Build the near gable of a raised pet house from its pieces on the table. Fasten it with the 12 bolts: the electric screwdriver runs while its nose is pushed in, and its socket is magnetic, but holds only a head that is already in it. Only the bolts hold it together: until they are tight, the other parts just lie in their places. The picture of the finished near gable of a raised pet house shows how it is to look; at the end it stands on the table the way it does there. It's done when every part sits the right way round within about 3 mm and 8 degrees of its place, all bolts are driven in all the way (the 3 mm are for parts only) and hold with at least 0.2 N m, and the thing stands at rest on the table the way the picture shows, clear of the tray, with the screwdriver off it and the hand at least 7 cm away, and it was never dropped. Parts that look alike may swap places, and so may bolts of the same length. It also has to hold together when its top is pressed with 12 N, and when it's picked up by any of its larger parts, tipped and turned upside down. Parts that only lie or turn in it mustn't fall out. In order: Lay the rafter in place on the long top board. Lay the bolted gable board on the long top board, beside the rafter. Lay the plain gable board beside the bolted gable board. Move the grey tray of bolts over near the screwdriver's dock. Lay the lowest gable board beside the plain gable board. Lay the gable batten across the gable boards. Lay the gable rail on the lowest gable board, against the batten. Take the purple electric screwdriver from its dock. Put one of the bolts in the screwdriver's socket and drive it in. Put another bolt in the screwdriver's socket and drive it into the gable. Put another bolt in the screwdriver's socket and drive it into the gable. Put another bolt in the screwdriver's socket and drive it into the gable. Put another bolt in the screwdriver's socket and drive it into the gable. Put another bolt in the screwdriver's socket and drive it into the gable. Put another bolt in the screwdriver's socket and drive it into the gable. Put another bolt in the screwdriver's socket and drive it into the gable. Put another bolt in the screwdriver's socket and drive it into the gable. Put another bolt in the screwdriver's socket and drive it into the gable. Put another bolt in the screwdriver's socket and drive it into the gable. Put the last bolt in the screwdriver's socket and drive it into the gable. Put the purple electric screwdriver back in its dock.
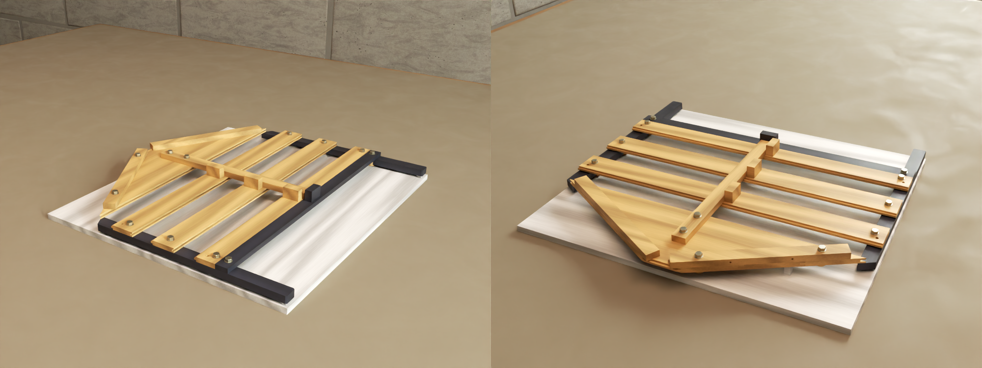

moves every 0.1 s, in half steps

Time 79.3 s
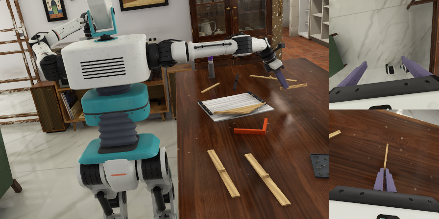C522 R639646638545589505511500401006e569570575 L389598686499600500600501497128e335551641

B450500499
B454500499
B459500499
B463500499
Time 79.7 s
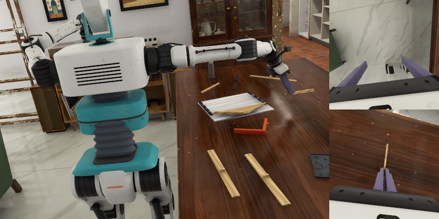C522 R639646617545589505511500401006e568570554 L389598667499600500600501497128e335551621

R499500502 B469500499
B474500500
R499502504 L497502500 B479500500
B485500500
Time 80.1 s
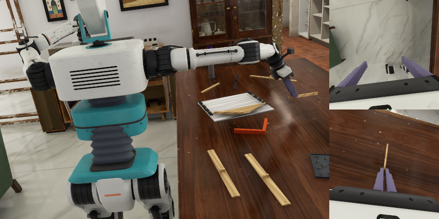C522 R638646607545589505511500401006e568570542 L388598656499600500600501497128e334552609

B491500500
hold
hold
hold
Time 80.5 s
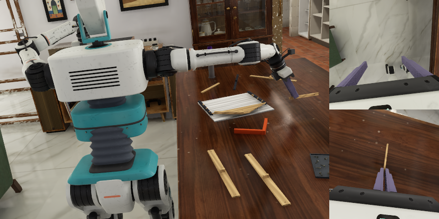C522 R638646606545589505511500401006e568570540 L388599655499600500600501497128e334552607

hold
hold
hold
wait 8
R482500509503496500500
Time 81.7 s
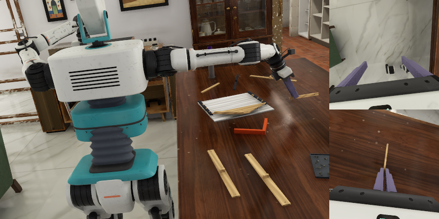C522 R638646605545589505511500401006e568570540 L388599655499600500600501497128e334552607

R458500520507492501500
R431500531512488502500
R406500540515484504500
R394500545516482505500
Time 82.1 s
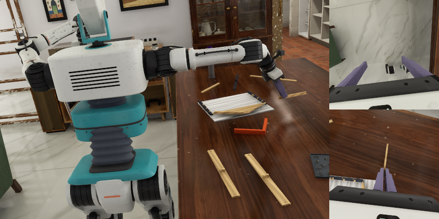C522 R624646612543589516519508402006e568567533 L388599655499600500600501497128e334552607

R394500545519482505500
R394502545518482507500
R395502544518482507500
R397498545518482507500
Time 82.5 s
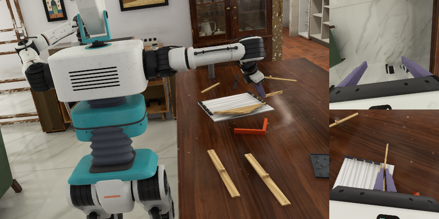C522 R601646622537587533532522408006e568564528 L388599655499600500600501497128e334552607

R398496543516480508500
R398498546516480508500
R398500546516482508500
R397500545515482510500
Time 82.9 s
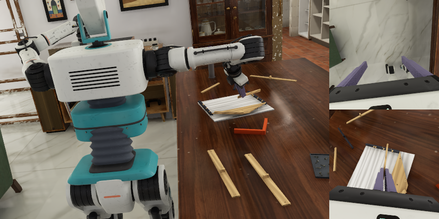C522 R578646631526583549542535417006e568564528 L388599655499600500600501497128e334552607

R395498544515480510500
R411498536514484509500
R435500527511488506500
R462500515
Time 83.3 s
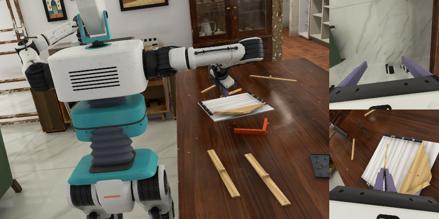C522 R559645639515579559550546426006e568565531 L388599655499600500600501497128e334552607

R488500506502498501500
R499500502
hold
hold
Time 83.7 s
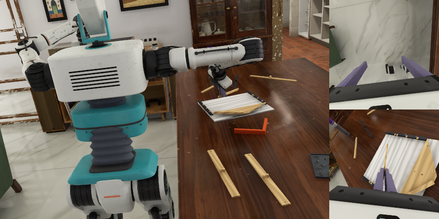C522 R557645640514579560550547427006e568566532 L388599655499600500600501497128e334552607

B500500498
R505500494 L506500502500502500500 B500500492
R514500483500504500500 L516500505500504500500 B500500483
R524500471502506501500e497492472 L529500508500506500500 B500500473
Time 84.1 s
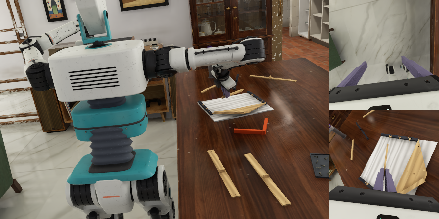C522 R563645633517579559546546424006e568565527 L395599657500600500600500491128e338551610

R529500464502508501500 L536500509500506500500 B500500464
R529500461500508500500 L538500507500508500500 B500500456
R526502462499508502500 L536500506500508500500 B500500448
R522500464500506500500 L533500504502508501500 B500500441
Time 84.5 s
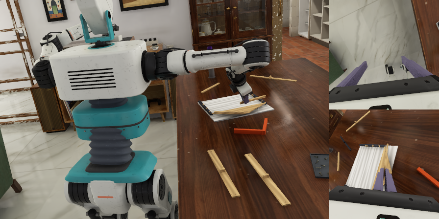C522 R582645604529579555529547417006e565562502 L422599661499600499596500471128e357551623

R518500465500506500500 L531500500502506501500 B500500436
R515500469500506500500 L528500500501506498500 B500500431
R511500470500506500500 L524500499501506498500 B500500426
R507500475500504500500 L520500498 B500500423
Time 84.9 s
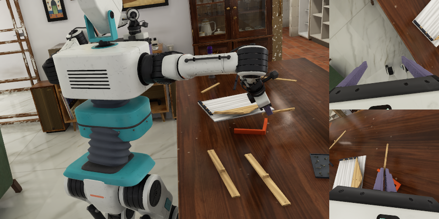C522 R597645562542579545507547412006e554559470 L458599658499600500585500447128e385551636

R505500478500504500500 L517498495500502500500 B500500421
R503502484 L513498497500502500500 B500500420
R500500490 L507500498 B500500420
B500500421
